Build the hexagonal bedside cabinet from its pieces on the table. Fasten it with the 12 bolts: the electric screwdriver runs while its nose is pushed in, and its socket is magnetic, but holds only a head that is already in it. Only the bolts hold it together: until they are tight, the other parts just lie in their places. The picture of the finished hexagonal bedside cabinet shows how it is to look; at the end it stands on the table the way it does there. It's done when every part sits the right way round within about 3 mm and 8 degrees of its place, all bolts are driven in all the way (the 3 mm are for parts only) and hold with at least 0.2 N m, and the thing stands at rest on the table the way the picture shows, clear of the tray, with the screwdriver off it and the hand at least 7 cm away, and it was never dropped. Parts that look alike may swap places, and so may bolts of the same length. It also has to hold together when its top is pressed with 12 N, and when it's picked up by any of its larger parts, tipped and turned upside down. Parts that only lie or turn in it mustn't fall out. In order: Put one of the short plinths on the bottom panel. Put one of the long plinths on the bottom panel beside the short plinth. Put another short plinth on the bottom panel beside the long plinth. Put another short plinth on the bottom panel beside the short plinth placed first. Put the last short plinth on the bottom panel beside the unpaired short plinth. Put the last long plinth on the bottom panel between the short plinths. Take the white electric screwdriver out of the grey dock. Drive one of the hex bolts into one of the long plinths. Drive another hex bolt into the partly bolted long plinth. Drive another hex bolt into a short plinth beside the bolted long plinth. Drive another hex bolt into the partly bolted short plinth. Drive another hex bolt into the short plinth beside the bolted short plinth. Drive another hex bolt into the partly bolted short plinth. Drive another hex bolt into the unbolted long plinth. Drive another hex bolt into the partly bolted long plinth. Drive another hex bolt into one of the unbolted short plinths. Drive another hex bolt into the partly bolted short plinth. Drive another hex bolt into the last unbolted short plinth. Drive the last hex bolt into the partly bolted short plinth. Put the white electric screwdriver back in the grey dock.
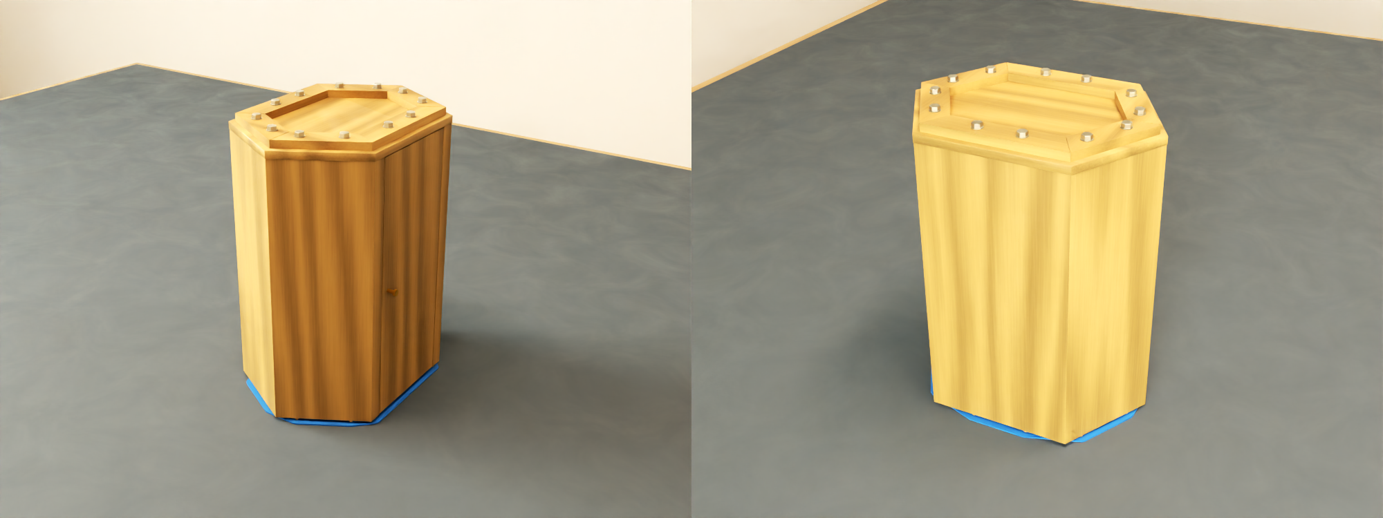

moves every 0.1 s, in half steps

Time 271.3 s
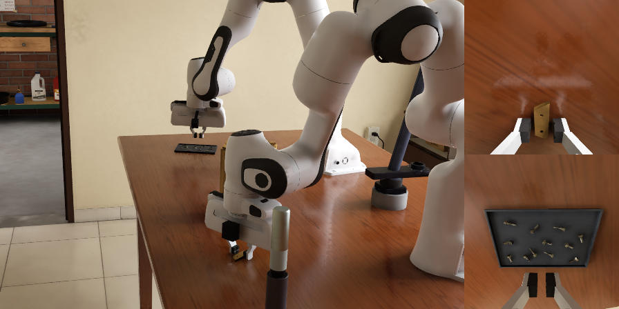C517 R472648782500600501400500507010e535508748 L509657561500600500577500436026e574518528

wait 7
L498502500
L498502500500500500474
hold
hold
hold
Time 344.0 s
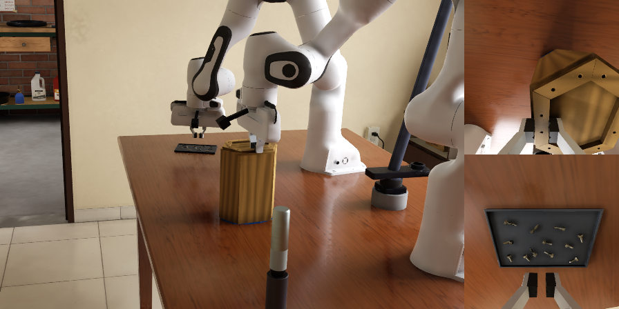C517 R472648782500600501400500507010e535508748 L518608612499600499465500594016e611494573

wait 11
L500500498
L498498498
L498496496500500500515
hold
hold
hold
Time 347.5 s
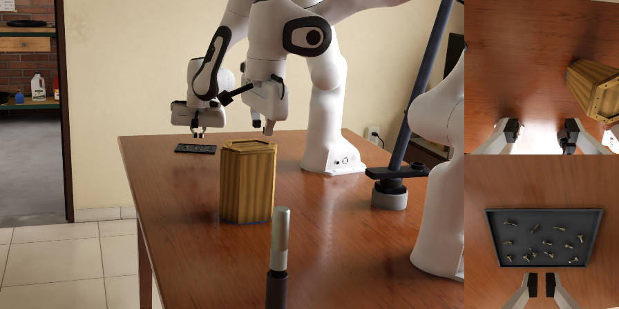C517 R472648782500600500400500507010e535508748 L519586574499600500468499595056e633496582

L508484401500502498500
L510488400
L510490397498502500500
L510492395
L507494393500502498500
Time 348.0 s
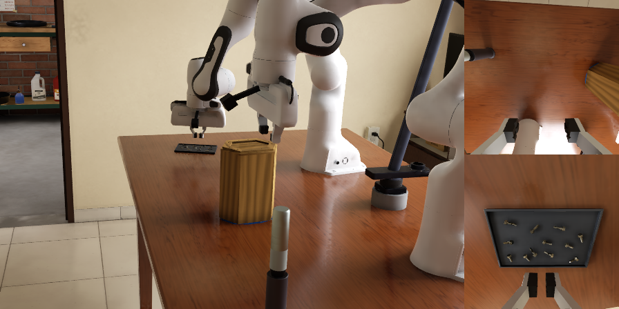C517 R472648782500600500400500507010e535508748 L521582547499600501470499596056e632495581

L508498397
L506498397
L502494397498502500500
L500494396
L500496396498502500500
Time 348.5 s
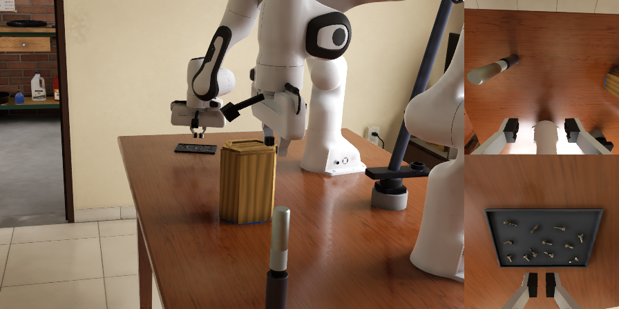C517 R472648782500600501400500507010e535508748 L522581523499600501472499596056e625493572

L502502397500502500500
L506508399500502500500
L509516405
L506526417498502500500
L502534436
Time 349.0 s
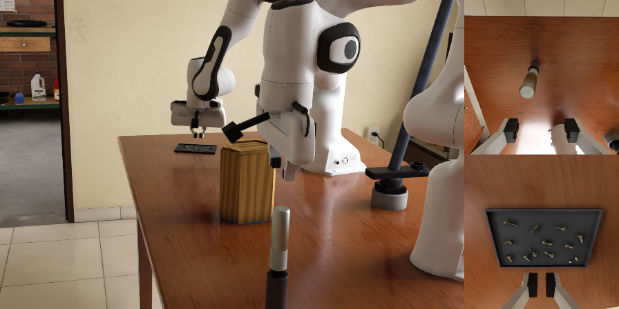C517 R472648782500600501400500507010e535508748 L524585495500600501475499597056e617492560

L500538462
L498536482
L499530492500500500500
L500520496
hold
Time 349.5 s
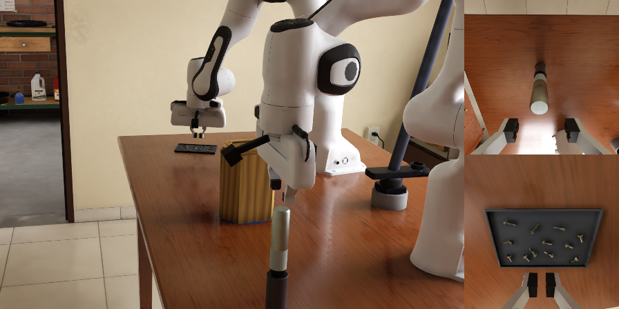C517 R472648782500600501400500507010e535508748 L524593491500600501475499597056e613493554

L500502500
hold
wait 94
R500500498500498500500 L500502498
R495500494500492500500 L500510496
R493500491500482500500 L499522494
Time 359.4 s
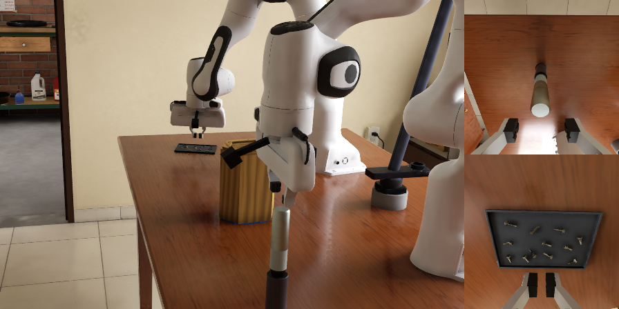C517 R472648781500600501400500505010e535508748 L523593491500600501475499597056e613493554

R491500487500468500500 L499538494
R491500487500454500500 L500548496
R491500489500444500500 L502554500
R493500491500442500500 L502550502
R495500492500440500500 L502540502
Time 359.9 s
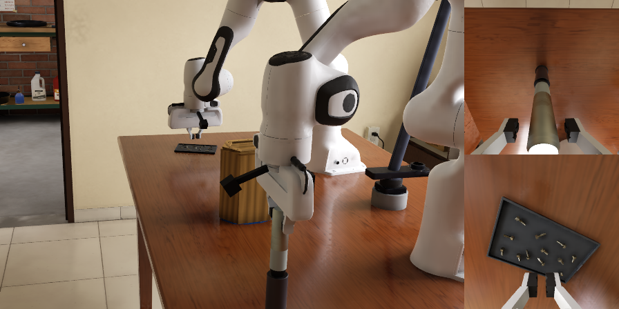C517 R470648778500600501409500458010e535508749 L524606490500600501475499597056e608495548

R495500494498440500500 L500526500498500500460
R495502494498440500500 L500512500498500500460
R495504492500442502500 L500504500500500500460
R495506490500442502500 L500498500500500500460
R495510492500442500500 L500498500500500500490
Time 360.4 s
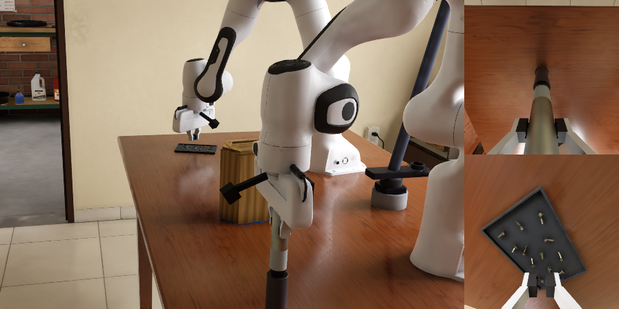C517 R468649776499600501446500416010e535508752 L524609490500600501474499597031e607495546

R495516494500446500500 L500498498500500500490
R496520496500456500500 L500498498500500500490
R500520500500476500500
R500516500
R502510500
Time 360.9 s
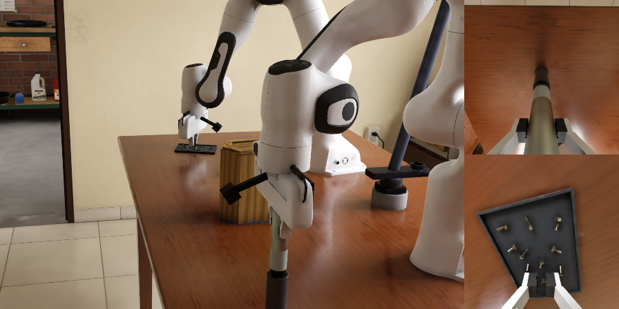C517 R468653776500600501470501405010e532511755 L524609490500600501475499597031e607495546

hold
hold
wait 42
R502500500500502500500
R504500502500508500500
R509502505500514500500
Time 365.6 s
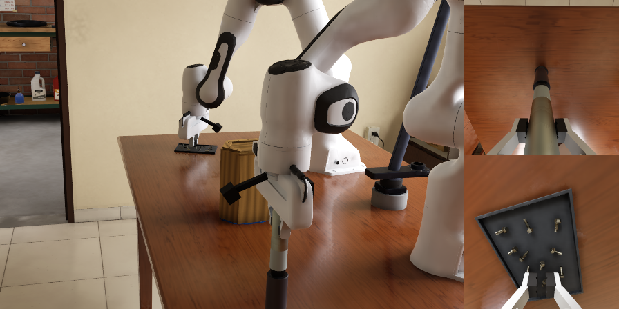C517 R469654776500600501466500406010e532511755 L524609490500600501474499597031e607495546

R513502509500522500500
R515502509500524500500
R511500507500518500500
R506502503500512500500
R502504502
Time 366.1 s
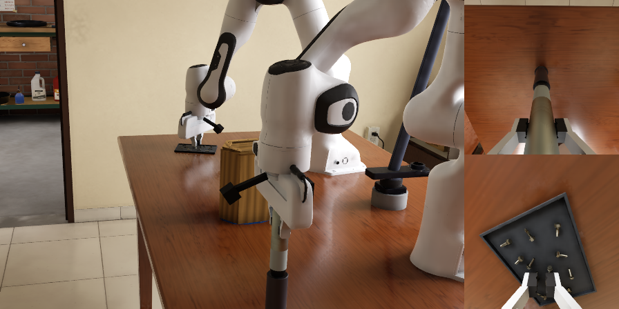C517 R471654777499600501451500413010e533511755 L524609490500600501474499597031e607495546

R500506502
R500506502
R500504500
R502504498
hold
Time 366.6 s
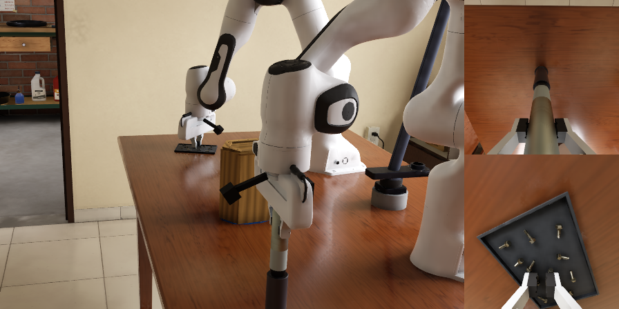C517 R471655777499600501451500413010e532511755 L524609490500600501474499597031e607495546

R502504500
hold
hold
hold
hold
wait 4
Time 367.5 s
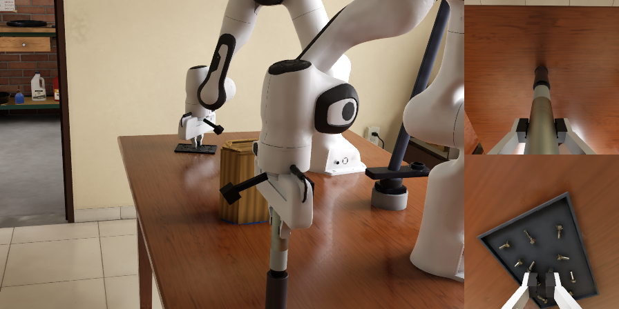C517 R471655778499600501451500413010e532511755 L524609490500600501474499597031e607495546

R502500498
R502498498
R500496498
R498496500500498500500
R494498499500494500500
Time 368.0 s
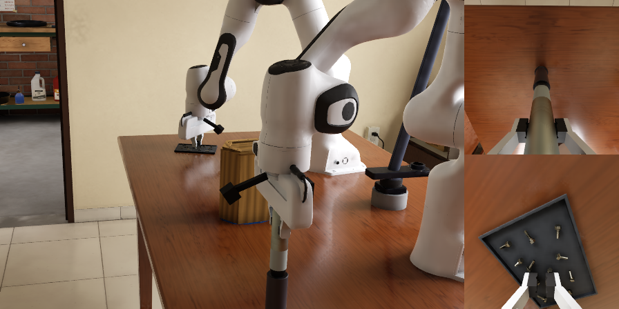C517 R471654777499600501451500413010e532511755 L524609490500600501474499597031e607495546

R489500495500490500500
R485500491500484500500
R483500492500480500500
R485498493500482500500
R489500495500488500500
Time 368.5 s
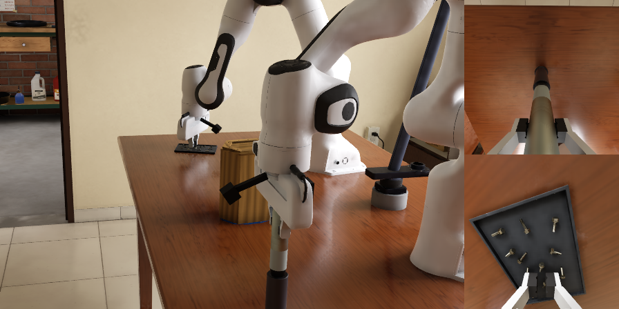C517 R468654776500600501464501407010e531512755 L524609490500600501475499597031e607495546

R496500498500494500500
R500504500
R500506502
R500508500
R500504500
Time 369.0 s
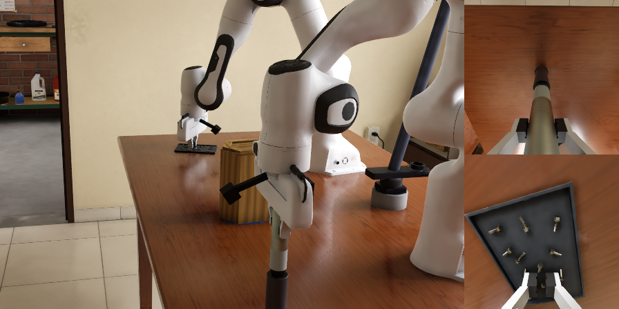C517 R467655775500600501467501406010e530513755 L524609490500600501475499597031e607495546

R500502500
R500504502
hold
R500502500
hold
R502502500
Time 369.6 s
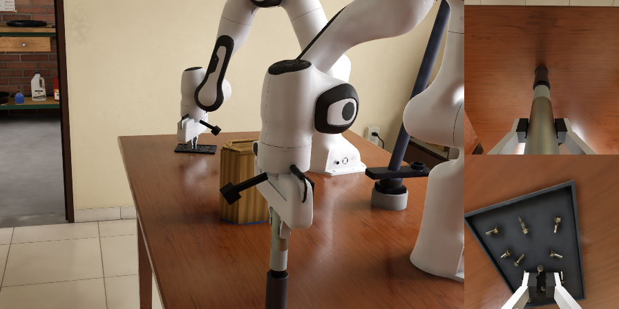C517 R467656775500600501467501406010e530513756 L524609490500600501474499597031e607495546

hold
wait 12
R500500500500500500497
L500494500
L500486500
L500466500
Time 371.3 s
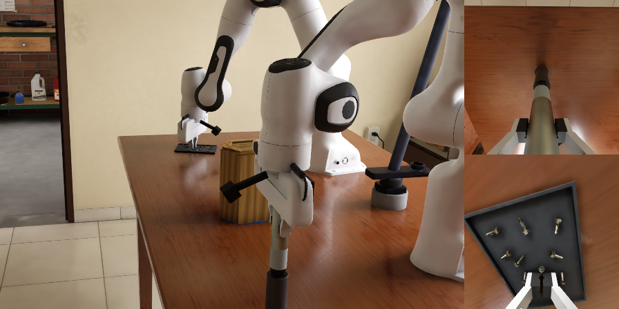C517 R468656775500600501467501406003e530513756 L524608490500600501474499597031e608495547

R500500500500500500497 L498444500
L498426502
L500416504
L500412502
L500412500
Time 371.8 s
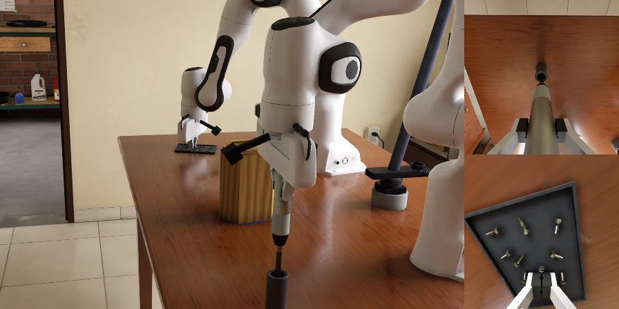C517 R468656775500600501467500406002e530513756 L524592490500600500475499597031e614493555

R500500500500500500507 L498420500e515498529
L496428504
L494436521
L494438541
R500494500 L494442565
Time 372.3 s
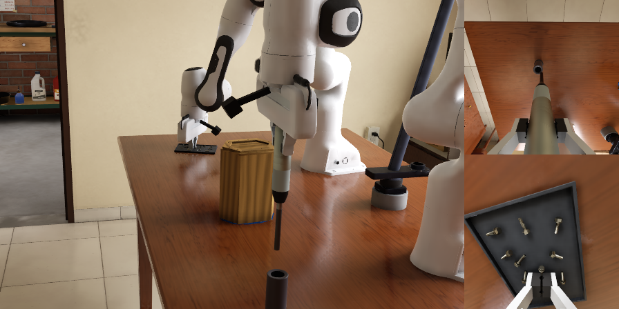C517 R468656776500600501467500406002e530513756 L523571495500600501475499597031e619492563

R500484498 L494450585
R502468496498502500500 L494458597
R503454492496502498500 L494462599
R508444475487508495500 L494466597
R513442452477514492500 L494468597e526508542
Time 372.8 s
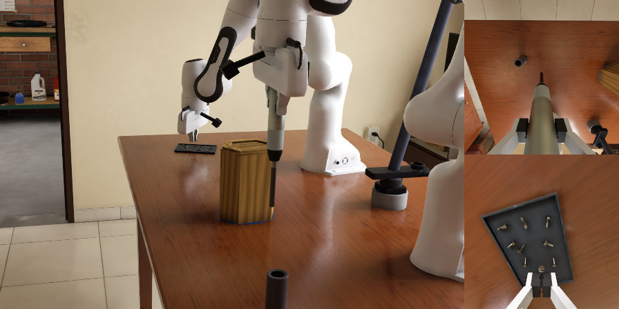C517 R468649774500600498465498406002e537507754 L521561516500600500474500597031e627493574

R521442434469518489500 L492472597
R528442419467520487500 L490472600
R531444408464522483500 L490474600
R533450404464522481500 L490476603
R532456402462520480500 L490480603
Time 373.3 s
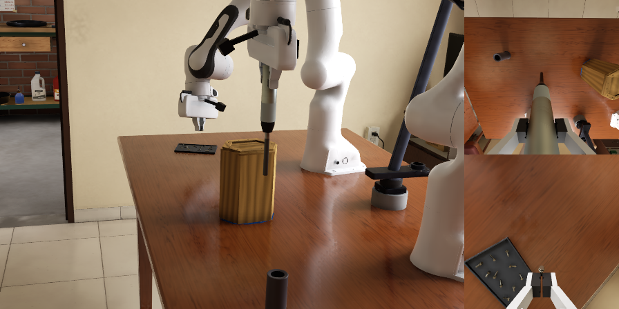C517 R476633752508594467445477420002e549499747 L519554546500600500474500597031e633496582

R530458399464520480500 L488482604e512508519
R530460397464520478500 L488484606
R532460394464520478500 L488486606
R534460396463518476500 L488488606
R536460396465516475500 L490490605
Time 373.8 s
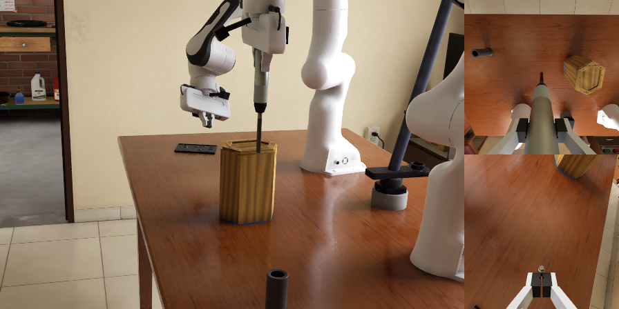C517 R483623728514579441428467439002e556496740 L517550571500600500474500597031e636497585

R534462396465516473500 L490488605e495502507
R534464394465514471500 L490486605
R534464396465512471500 L488484606
R534464400467512471500 L489486608
R534464400467512469500 L489490612
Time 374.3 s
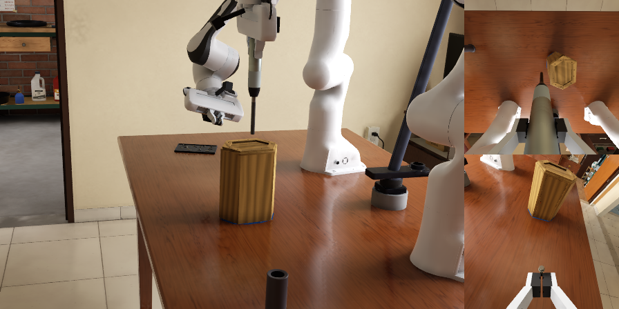C517 R493613698521551417412473461002e559495735 L514547602500600500474500597031e632497586

R534468398465510469500 L489494612e470498497
R532470396465508469500 L489496610
R534474394467506467500 L487496608
R529480409471504471500 L485498592
R521486432478502478500e469510509 L489500569
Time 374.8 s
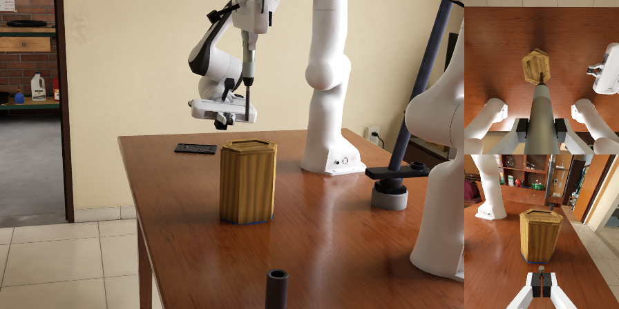C517 R501606674525522406405488472002e554496734 L511546628501600500475500597031e620495582

R513488448482502484500 L491502553
R511488453484502485500 L493502549500502500500
R515490448486502485500 L491502551
R520492442487500487500 L487506556504500502500
R517494450491500493500 L487524552
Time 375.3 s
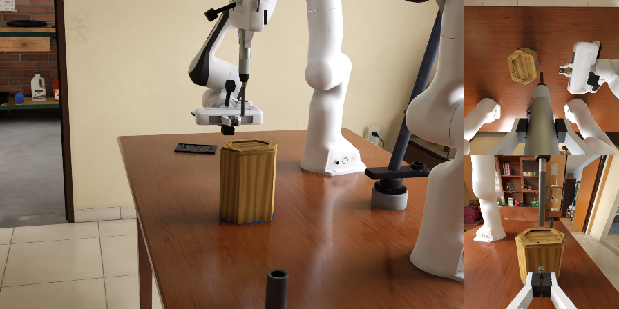C517 R505603657525503403403498475002e548499734 L509547644500600500474500597031e598497564

R513496465496500496500 L493516535
R506498481 L495508515
hold
hold
hold
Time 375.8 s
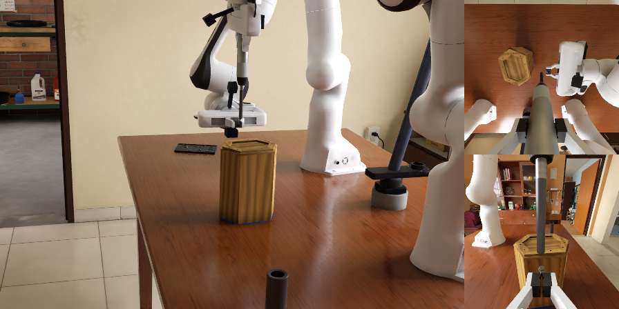C517 R507602653525500403403499475002e547499733 L508549648500600501475499597031e593499564

L500498500
hold
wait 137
R500500500502500500500
R500500496506500501500
R501498492510500503500
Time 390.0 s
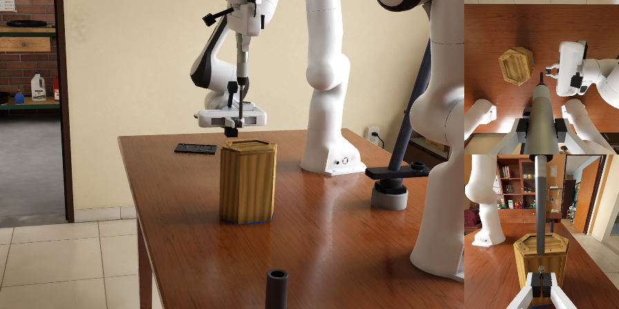C517 R507602652525503403403500475002e548499733 L508549648500600501475499597031e593499564

R505496485515500505500
R507496485517500504500
R505498485515502505500
R501498488510502503500
R499494494
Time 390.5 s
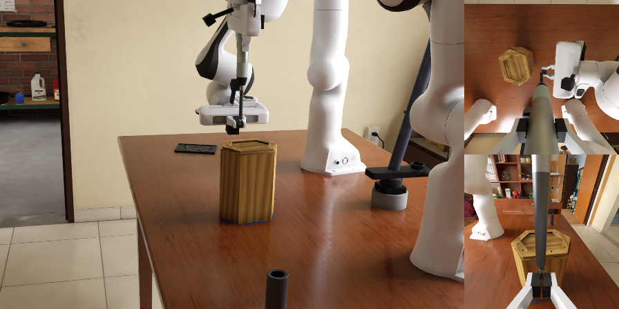C517 R508601649524515404403500475002e558496727 L508549648500600501475499597031e593499564

R500490498
R502492500
R502492500
R500492500
R500492500498498500507
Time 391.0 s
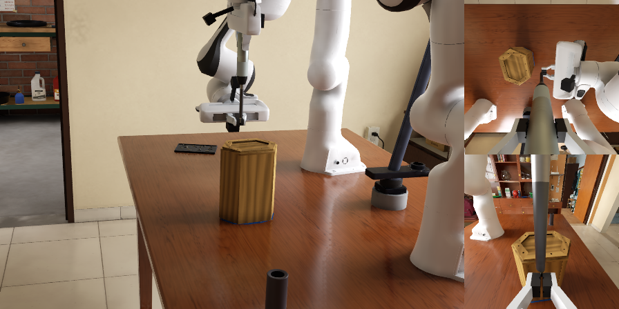C517 R508599649524516404403500475002e561495726 L508549648500600501475499597031e593499564

R500492500496498500500
R500490500492500499500 L498502498500500500500
R500490498492500497500
R500492498492500497500
L500506500
